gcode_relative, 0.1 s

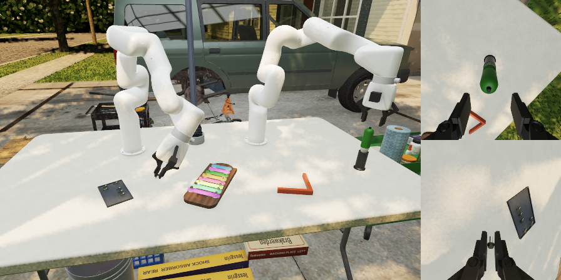R 427 -186 842, 15 -55 -82, -5 -84 55, 11. L 424 694 999, 0 0 -100, 87 50 0, 60. Camera 1308 -144 1360, -90 16 -41, 17 99 0

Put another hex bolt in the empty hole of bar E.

T1 G91 G1 X0.8 Y9.8 Z-0.8 A0.8 B2.9 C3.1 S0.0
